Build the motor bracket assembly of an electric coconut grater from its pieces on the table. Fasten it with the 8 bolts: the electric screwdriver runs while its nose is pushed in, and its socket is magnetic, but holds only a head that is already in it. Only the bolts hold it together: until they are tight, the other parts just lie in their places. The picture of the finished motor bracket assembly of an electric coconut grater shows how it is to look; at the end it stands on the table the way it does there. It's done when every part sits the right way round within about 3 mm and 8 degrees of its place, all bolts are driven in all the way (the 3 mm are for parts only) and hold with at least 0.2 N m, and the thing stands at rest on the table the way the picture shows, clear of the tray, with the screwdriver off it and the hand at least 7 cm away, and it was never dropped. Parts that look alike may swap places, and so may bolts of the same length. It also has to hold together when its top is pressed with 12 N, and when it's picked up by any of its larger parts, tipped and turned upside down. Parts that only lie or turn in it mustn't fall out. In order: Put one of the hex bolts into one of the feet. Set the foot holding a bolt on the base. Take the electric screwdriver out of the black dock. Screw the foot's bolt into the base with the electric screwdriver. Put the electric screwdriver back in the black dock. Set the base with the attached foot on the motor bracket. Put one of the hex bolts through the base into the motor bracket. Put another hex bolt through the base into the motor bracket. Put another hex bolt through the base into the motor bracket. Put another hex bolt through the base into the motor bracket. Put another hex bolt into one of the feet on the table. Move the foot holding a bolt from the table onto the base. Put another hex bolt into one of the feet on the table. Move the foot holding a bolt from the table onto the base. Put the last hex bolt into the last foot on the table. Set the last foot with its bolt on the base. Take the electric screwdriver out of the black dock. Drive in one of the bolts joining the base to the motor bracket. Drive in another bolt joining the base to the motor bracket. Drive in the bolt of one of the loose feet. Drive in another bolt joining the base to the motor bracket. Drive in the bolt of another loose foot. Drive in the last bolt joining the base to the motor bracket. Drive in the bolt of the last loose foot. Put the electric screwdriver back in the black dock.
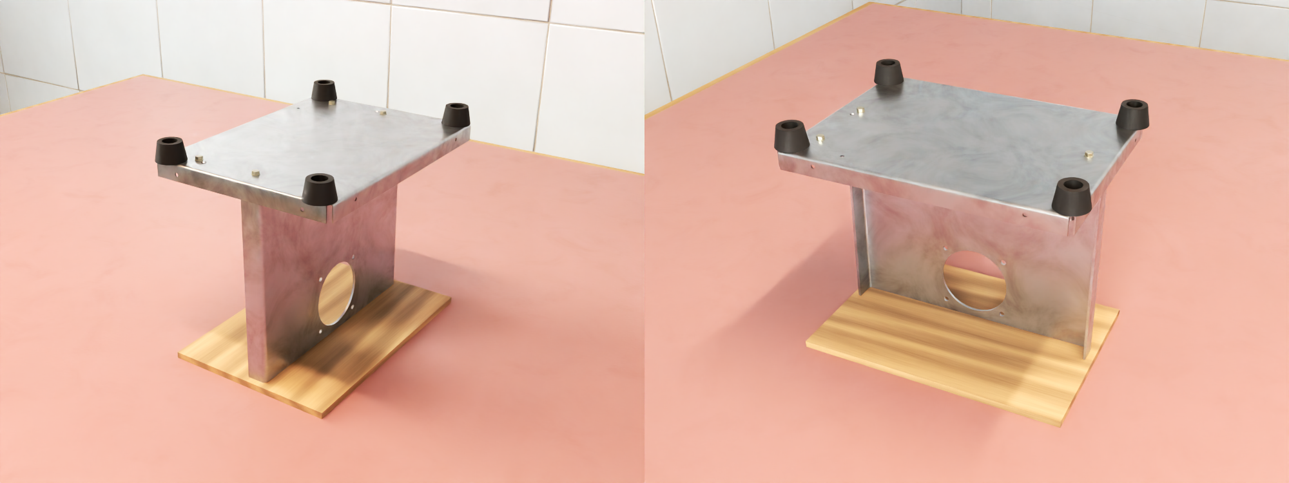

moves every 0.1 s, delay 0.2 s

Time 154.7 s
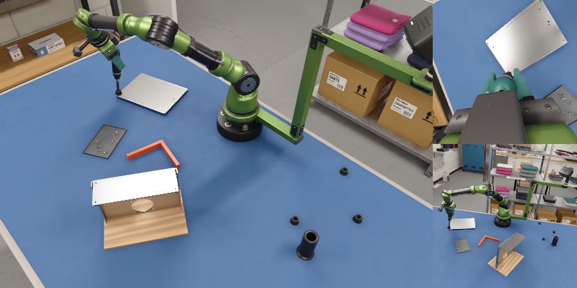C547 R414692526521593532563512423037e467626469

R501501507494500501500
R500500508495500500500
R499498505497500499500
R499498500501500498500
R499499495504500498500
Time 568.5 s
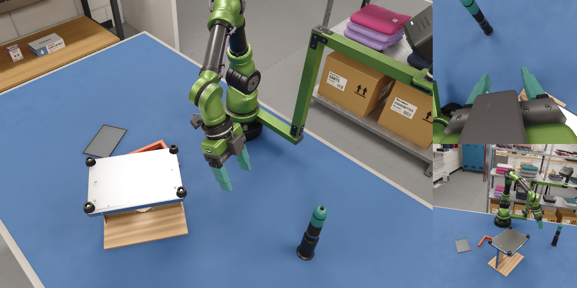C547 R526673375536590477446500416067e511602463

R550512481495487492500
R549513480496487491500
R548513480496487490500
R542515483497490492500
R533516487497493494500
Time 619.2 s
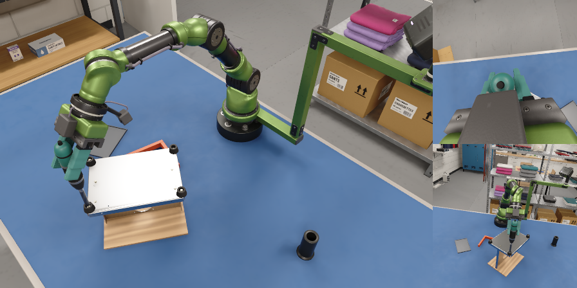C547 R427645359459578453424499565036e497614447

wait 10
R501499499
hold
R500499500
hold
hold
hold
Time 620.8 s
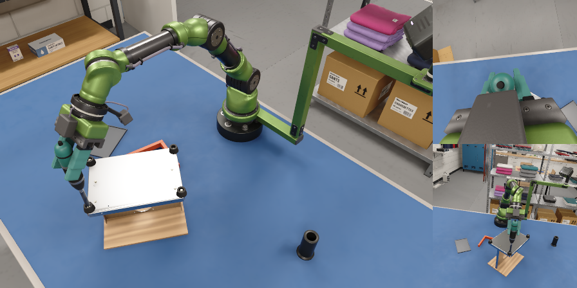C547 R427645359459578453424499565036e497614447

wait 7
R501502500
R501504500
R500503500
R500501500
R500500500
hold
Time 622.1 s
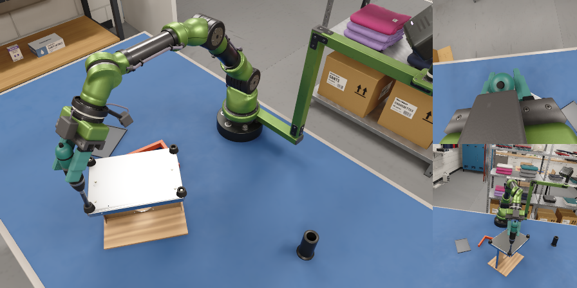C547 R427646359459578453424499565036e497614447

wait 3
R500500500
R500501500
R500502500
R500503500
R500504500
R500505500
R500505500
R500505500
hold
R500505500
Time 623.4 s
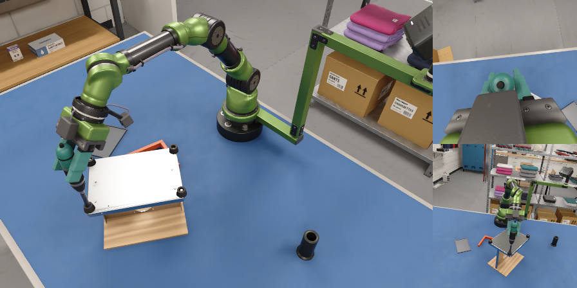C547 R427646359459578453424499565036e497613447

hold
hold
R500506499
hold
hold
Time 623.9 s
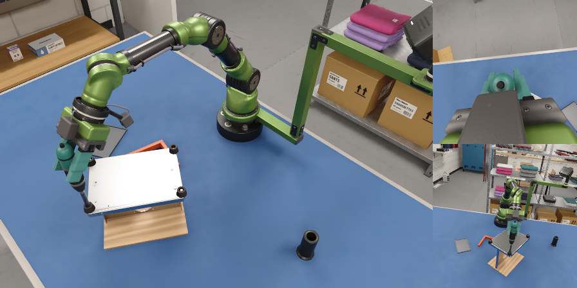C547 R427647359459578453424499565036e497613447

hold
R500506500
hold
hold
hold
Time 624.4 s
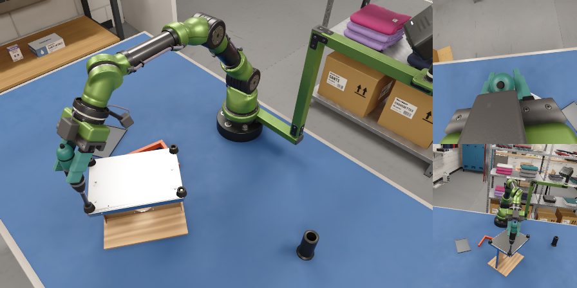C547 R427647359459578453424499565036e498613448

R500506499
hold
R500506500
R500506500
hold
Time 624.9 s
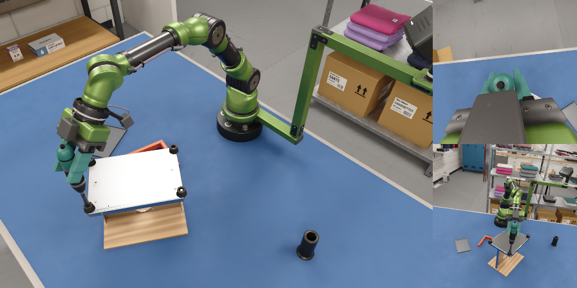C547 R427647359459578453424499565036e498613448

R500507499
hold
hold
hold
R500507500
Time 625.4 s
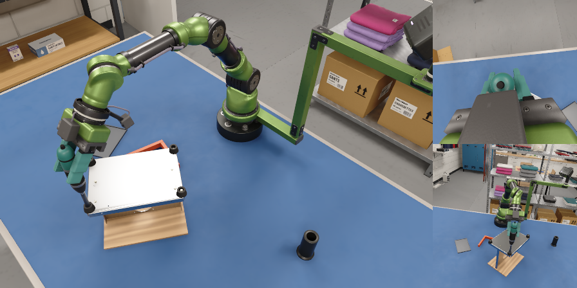C547 R427647359459578453424499565036e498613447

hold
hold
R500507499
hold
hold
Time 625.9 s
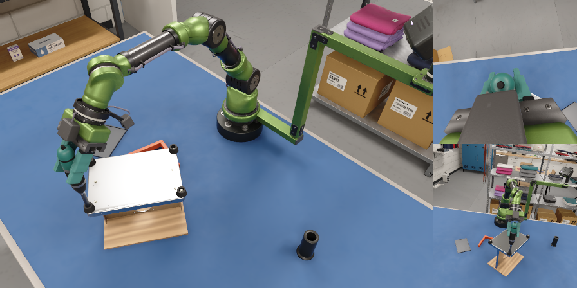C547 R427648359459578453424499565036e498613448

R500507500
hold
hold
R500507499
hold
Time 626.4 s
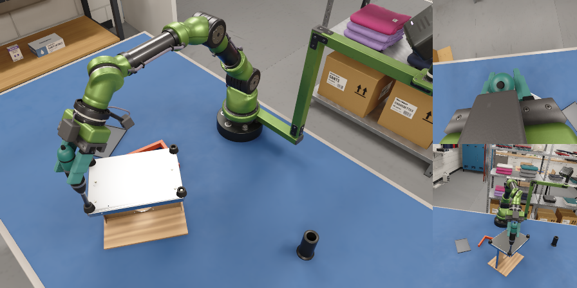C547 R427648359459578453424499565036e498613448

hold
hold
hold
hold
hold
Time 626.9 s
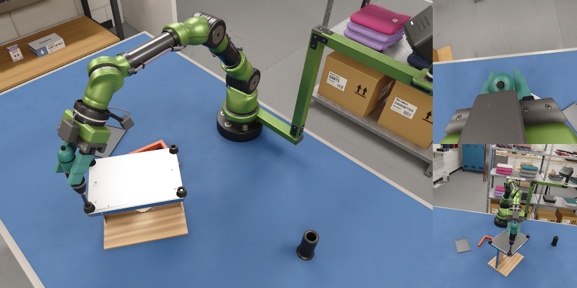C547 R427648359459578453424499565036e498613448

hold
hold
hold
hold
hold
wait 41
